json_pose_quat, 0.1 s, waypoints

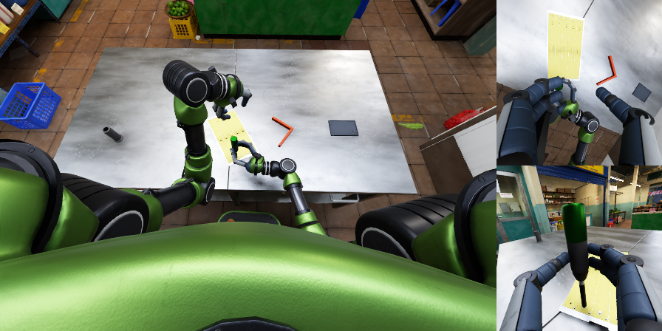R 433 75 894, 63 77 2, 77 -63 -1, 23, tips 0 -21 145, 12 19 146, -12 19 146. L 475 71 1101, 30 -8 -95, 48 -85 22, 49, tips 0 34 145, 12 -33 147, -12 -32 146. Base. Camera 89 3 1577, 36 2 -93, 6 -100 0
{"right": {"position": [0.433, 0.075, 0.894], "rotation": [0.308, -0.634, -0.296, -0.645], "gripper": 0.023, "thumb": [0.000, -0.021, 0.145], "index": [0.012, 0.019, 0.146], "middle": [-0.012, 0.019, 0.146]}, "left": {"position": [0.475, 0.071, 1.101], "rotation": [0.080, 0.952, 0.262, 0.137], "gripper": 0.049, "thumb": [0.000, 0.034, 0.145], "index": [0.012, -0.033, 0.147], "middle": [-0.012, -0.032, 0.146]}, "base": [0.000, 0.000, 0.000]}

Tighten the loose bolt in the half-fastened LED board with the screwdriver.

{"right": {"position": [0.433, 0.076, 0.892], "gripper": 0.008, "thumb": [0.000, 0.000, 0.136], "index": [0.012, 0.001, 0.139], "middle": [-0.012, 0.004, 0.141]}, "left": {"position": [0.475, 0.071, 1.100], "rotation": [0.080, 0.951, 0.264, 0.136], "thumb": [0.000, 0.033, 0.145], "middle": [-0.012, -0.033, 0.146]}}
